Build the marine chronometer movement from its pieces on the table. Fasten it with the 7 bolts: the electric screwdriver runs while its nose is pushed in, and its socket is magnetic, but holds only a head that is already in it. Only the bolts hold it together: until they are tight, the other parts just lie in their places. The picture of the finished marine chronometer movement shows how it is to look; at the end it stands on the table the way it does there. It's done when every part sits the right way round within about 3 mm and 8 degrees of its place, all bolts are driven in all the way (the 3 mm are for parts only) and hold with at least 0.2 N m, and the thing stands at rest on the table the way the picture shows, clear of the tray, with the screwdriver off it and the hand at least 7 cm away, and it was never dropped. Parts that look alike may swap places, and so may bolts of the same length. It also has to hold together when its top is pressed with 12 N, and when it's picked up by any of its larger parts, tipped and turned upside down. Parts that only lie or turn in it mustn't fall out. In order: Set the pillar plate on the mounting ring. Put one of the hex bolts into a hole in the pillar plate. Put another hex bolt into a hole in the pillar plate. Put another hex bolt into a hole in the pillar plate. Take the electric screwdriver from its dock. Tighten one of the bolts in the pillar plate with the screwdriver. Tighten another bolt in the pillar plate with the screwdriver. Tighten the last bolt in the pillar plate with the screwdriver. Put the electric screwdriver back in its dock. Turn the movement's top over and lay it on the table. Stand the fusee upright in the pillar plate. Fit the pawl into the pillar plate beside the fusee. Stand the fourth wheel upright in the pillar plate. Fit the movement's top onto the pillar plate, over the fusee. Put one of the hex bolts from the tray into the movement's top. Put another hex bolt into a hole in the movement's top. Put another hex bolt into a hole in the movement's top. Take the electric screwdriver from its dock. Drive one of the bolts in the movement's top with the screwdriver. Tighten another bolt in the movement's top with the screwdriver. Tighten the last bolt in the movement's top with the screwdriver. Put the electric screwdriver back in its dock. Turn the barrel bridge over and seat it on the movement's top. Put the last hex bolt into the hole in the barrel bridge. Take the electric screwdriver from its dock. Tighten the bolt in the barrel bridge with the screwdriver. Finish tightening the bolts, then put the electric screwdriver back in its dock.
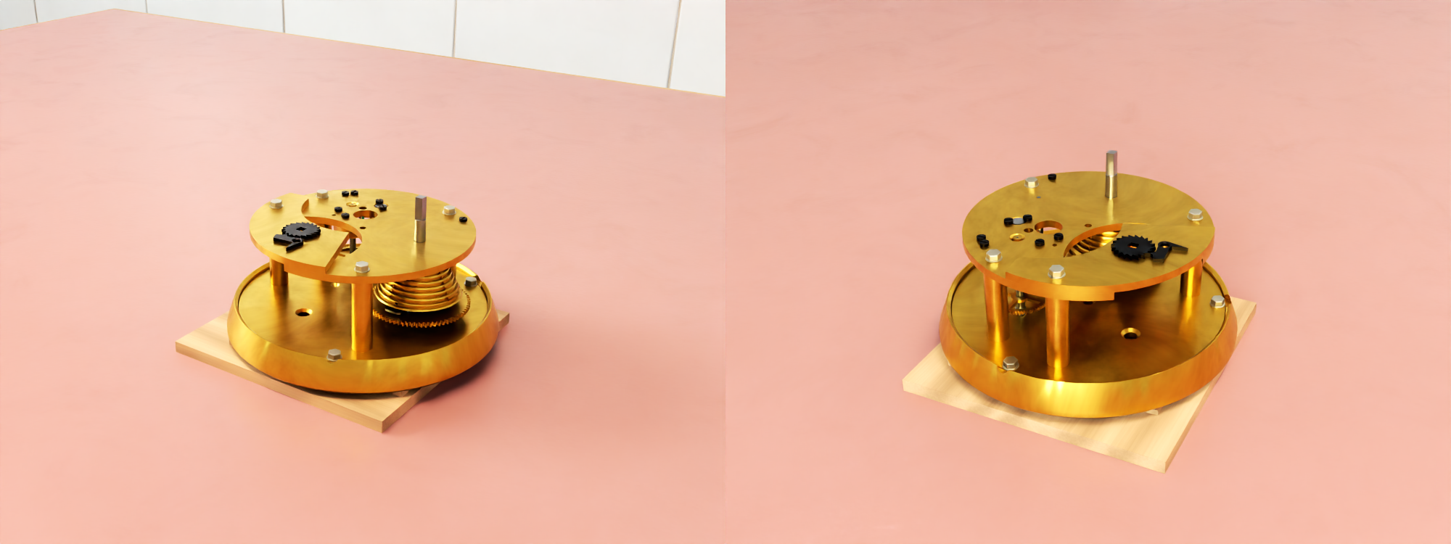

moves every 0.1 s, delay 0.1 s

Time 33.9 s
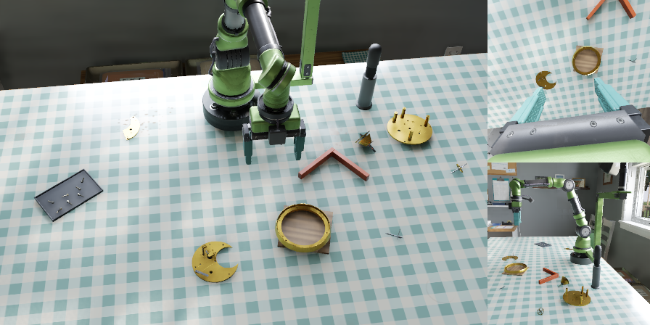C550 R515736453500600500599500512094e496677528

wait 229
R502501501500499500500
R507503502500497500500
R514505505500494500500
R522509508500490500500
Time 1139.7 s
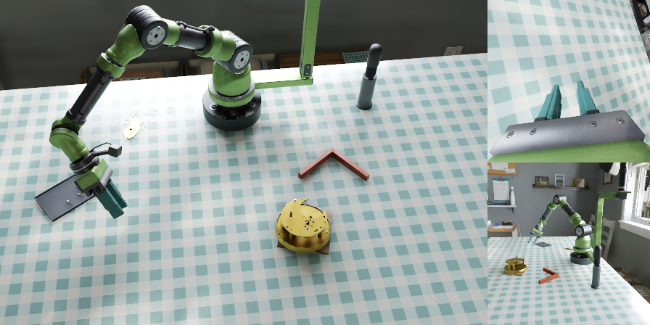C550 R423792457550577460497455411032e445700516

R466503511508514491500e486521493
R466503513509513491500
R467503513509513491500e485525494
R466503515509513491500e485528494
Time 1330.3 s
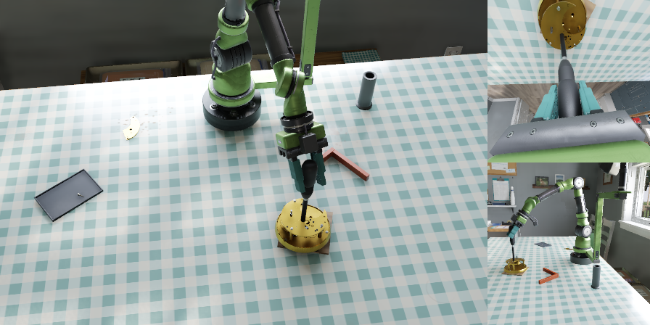C550 R536751444523582448592500539039e497674541

hold
hold
hold
hold
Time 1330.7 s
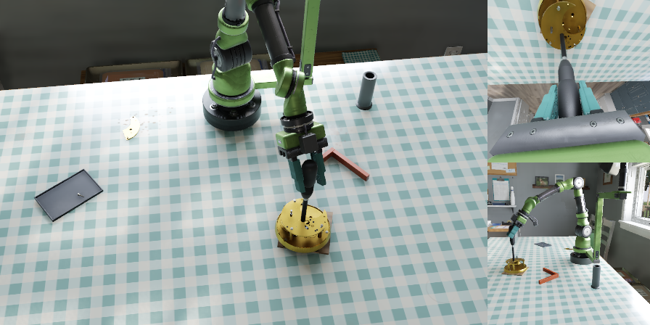C550 R536751444523582448592500539039e497674541

hold
hold
hold
hold
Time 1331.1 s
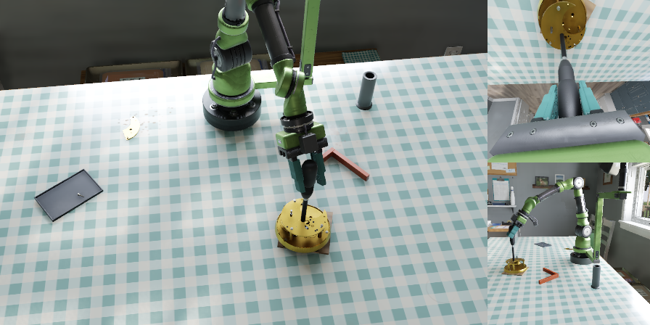C550 R536751444523582448592500539039e497674541

hold
hold
hold
hold
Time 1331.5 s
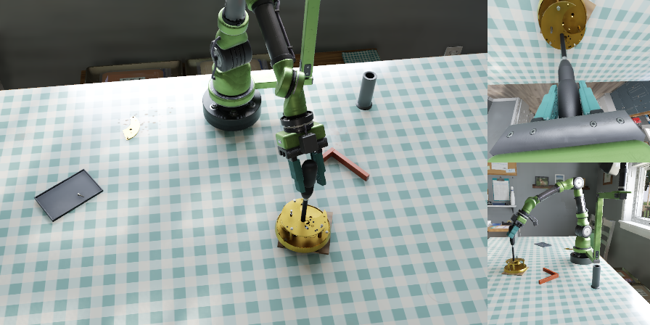C550 R536751444523582448592500539039e497674541

hold
hold
hold
R501500500
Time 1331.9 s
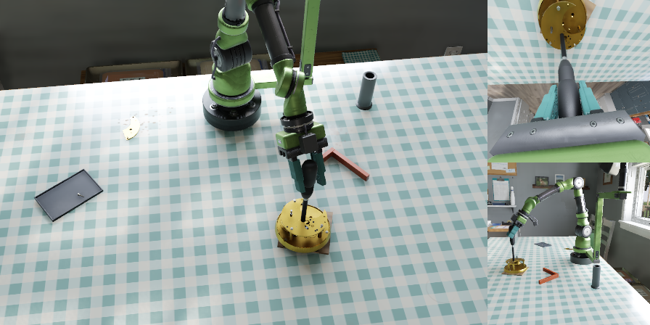C550 R536751444523582448592500539039e497674541

R501500501
R501500501
hold
hold
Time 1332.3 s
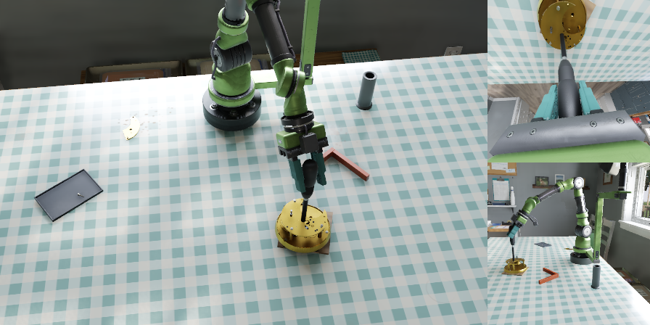C550 R536751444523582447592500539039e497674542

hold
hold
hold
hold
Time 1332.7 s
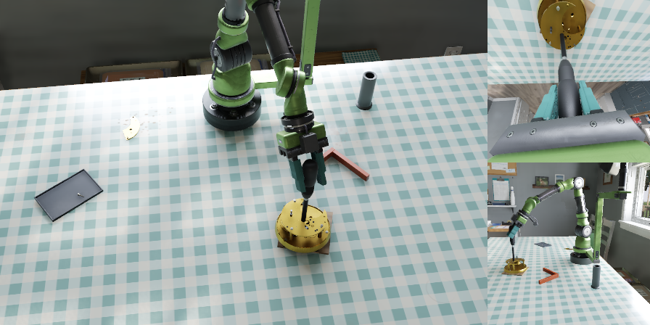C550 R536751444523582447592500539039e497674542

hold
hold
hold
hold
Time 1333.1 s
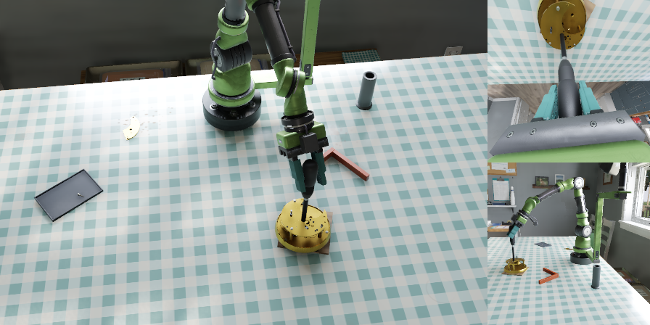C550 R536751445523582447592500539039e497674542

hold
hold
hold
hold
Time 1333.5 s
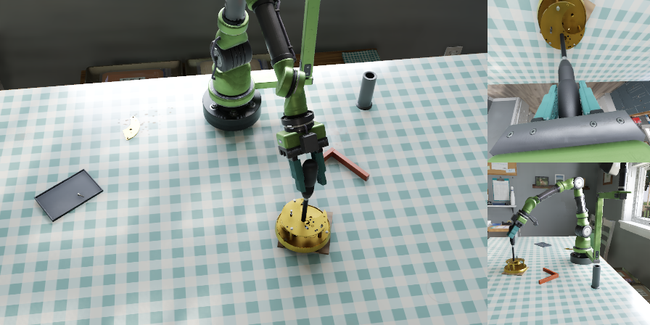C550 R536751445523582448592500539039e497674542

hold
hold
hold
hold
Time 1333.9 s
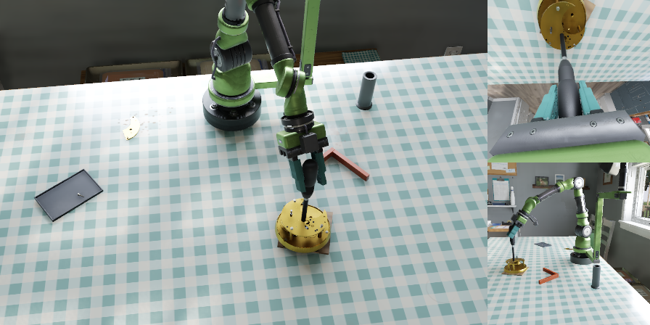C550 R536751445523582448592500539039e497674542

hold
hold
hold
hold
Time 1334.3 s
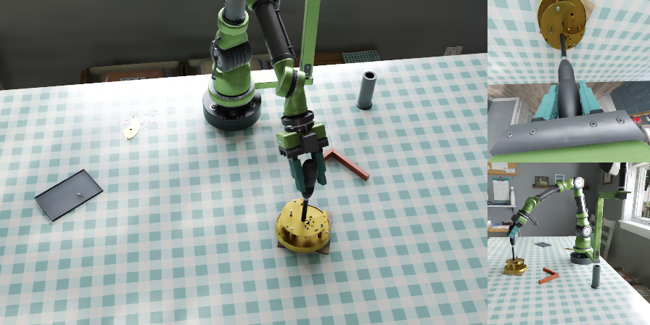C550 R536751445523582448592500539039e497674542

R500499500
R500497500
R500495499
R500493499
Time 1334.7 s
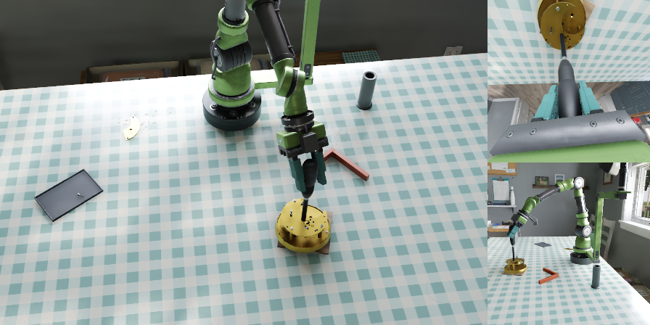C550 R536751445523582448592500539039e497673542

R499493499
R495495496
R490498492
R489500491
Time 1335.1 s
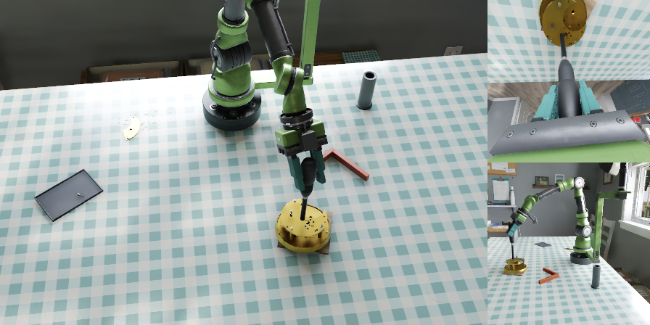C550 R534749443523582448592500539039e497674541

R489500490
R489500490
R490500491
R494500495
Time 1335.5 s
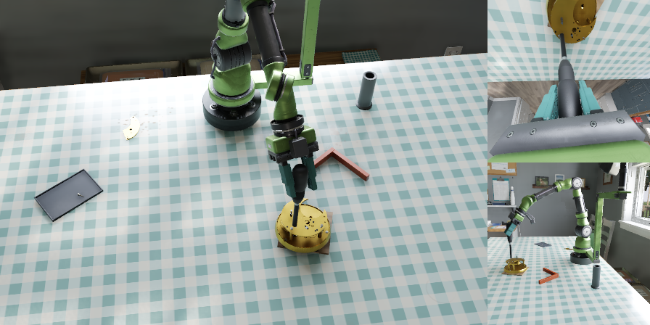C550 R529749438523582448592500540039e497674539

R498501498
R500502500
hold
R500501500
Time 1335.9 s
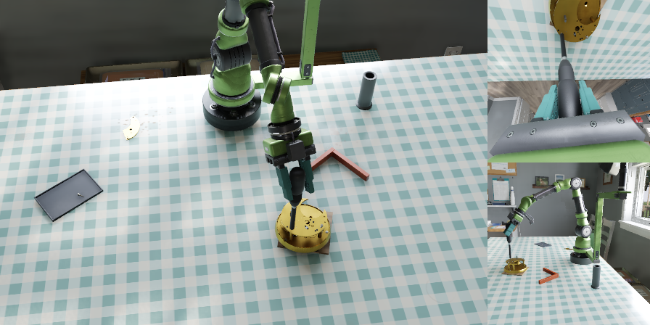C550 R529750438523582448592500539039e497674538

R500502500
R500503500
R500505501
hold
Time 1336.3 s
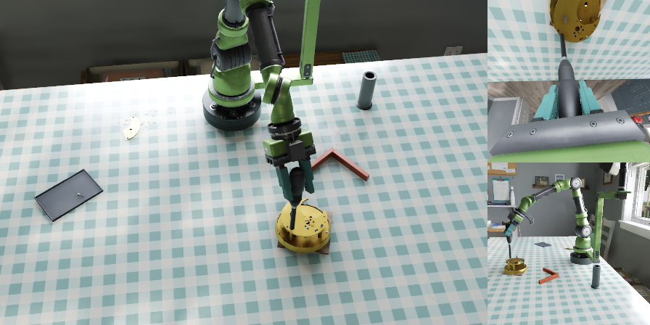C550 R529750438523582448592500540039e497674538

hold
R500501500
R500500501
hold
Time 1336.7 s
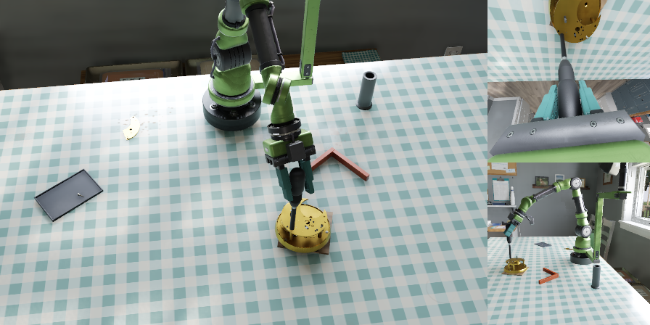C550 R529750438523582447592500540039e497674538

hold
hold
hold
hold
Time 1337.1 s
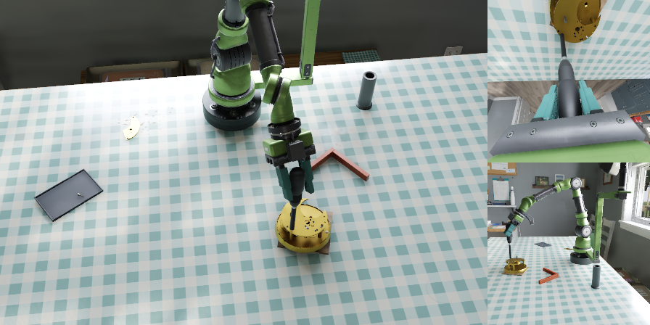C550 R529750438523582447592500540039e497674538

hold
hold
hold
hold
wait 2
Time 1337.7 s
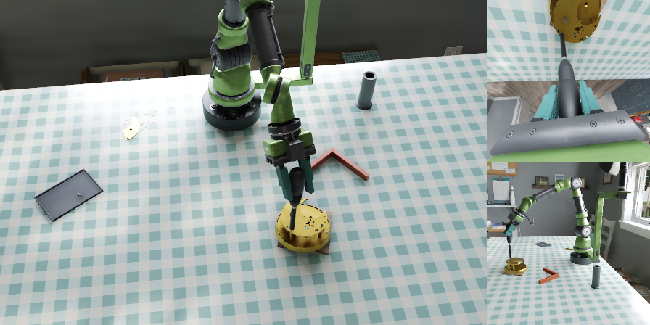C550 R529750438523582447592500539039e497674538

hold
hold
hold
hold
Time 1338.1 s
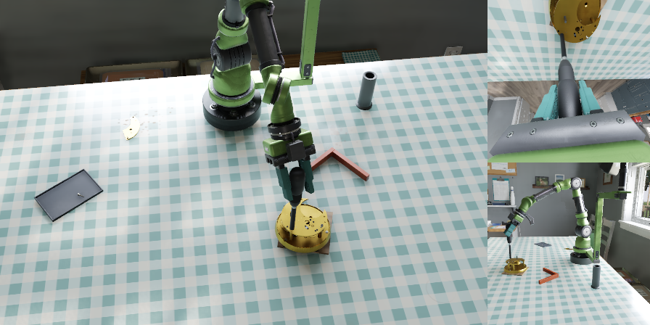C550 R529750438523582447592500539039e497674538

hold
hold
hold
hold
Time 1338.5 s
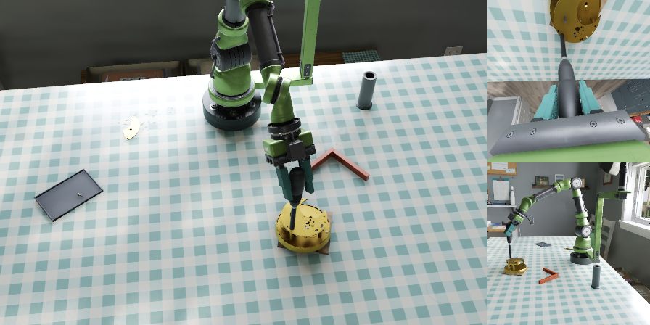C550 R529750438523582447592500539039e497674538

hold
hold
hold
hold
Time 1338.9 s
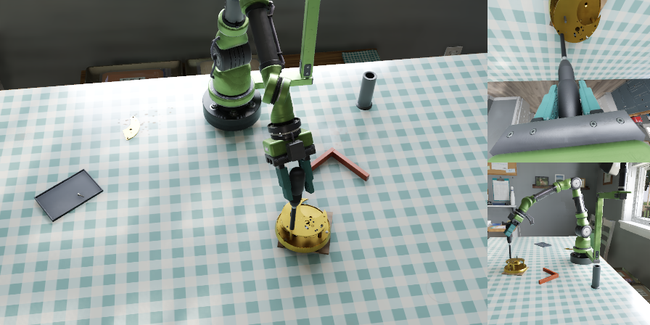C550 R529750438523582447592500539039e497674538

hold
hold
R499500500
R499500499
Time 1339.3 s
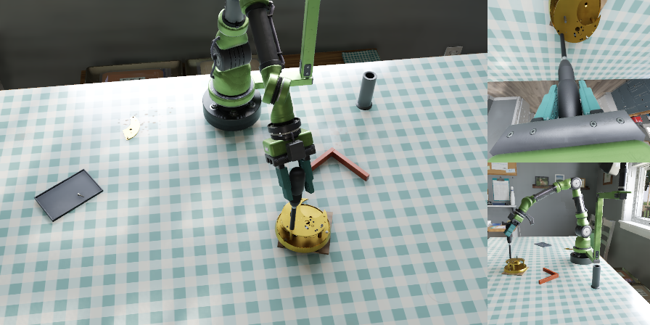C550 R529750438523582447592500539039e497674538

hold
hold
hold
hold
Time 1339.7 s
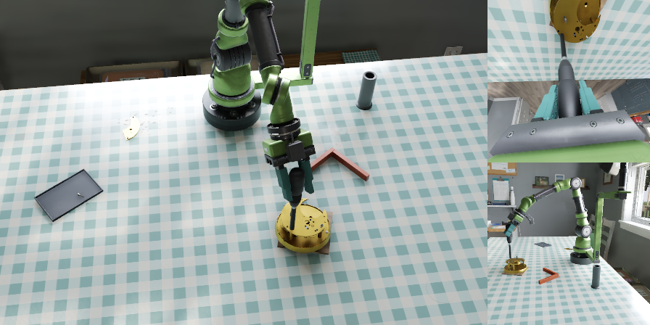C550 R529750438523582448592499539039e497674538

hold
hold
hold
hold
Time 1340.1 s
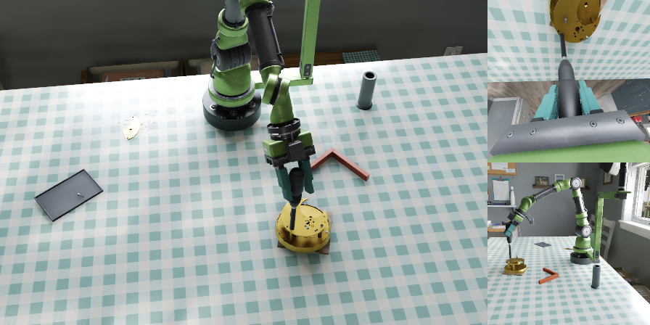C550 R529750438523582448592499539039e497674538

hold
hold
hold
hold
